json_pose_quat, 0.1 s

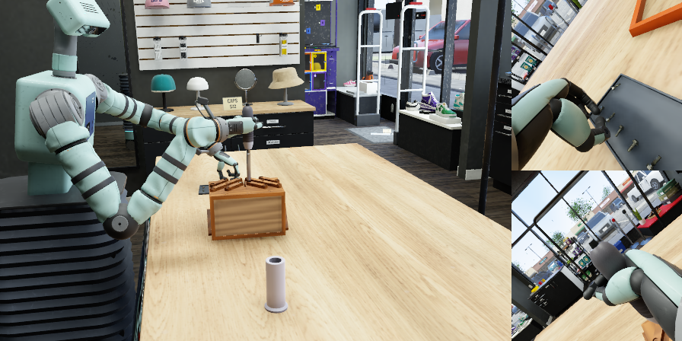R 578 -151 308, 53 85 -2, 85 -53 -1, 0, tips 11 46 97, 17 26 96, 5 35 64. L 538 219 21, -2 -4 -100, -95 31 0, 0, tips 15 -30 91, 15 -49 92, 6 -36 62. Base. Camera 354 -1507 543, 16 95 -27, 99 -17 -3
{"right": {"position": [0.578, -0.151, 0.308], "rotation": [0.344, -0.627, -0.342, -0.610], "gripper": 0.000, "thumb": [0.011, 0.046, 0.097], "index": [0.017, 0.026, 0.096], "middle": [0.005, 0.035, 0.064]}, "left": {"position": [0.538, 0.219, 0.021], "rotation": [0.019, 0.586, -0.810, 0.013], "gripper": 0.000, "thumb": [0.015, -0.030, 0.091], "index": [0.015, -0.049, 0.092], "middle": [0.006, -0.036, 0.062]}, "base": [0.000, 0.000, 0.000]}

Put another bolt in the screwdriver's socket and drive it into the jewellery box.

{"right": {"position": [0.578, -0.151, 0.304], "rotation": [0.344, -0.628, -0.343, -0.609], "thumb": [0.020, 0.059, 0.091], "index": [0.018, 0.019, 0.091], "middle": [0.005, 0.035, 0.061]}, "left": {"position": [0.538, 0.220, 0.021], "thumb": [0.015, -0.030, 0.090], "index": [0.015, -0.049, 0.091], "middle": [0.005, -0.036, 0.062]}}
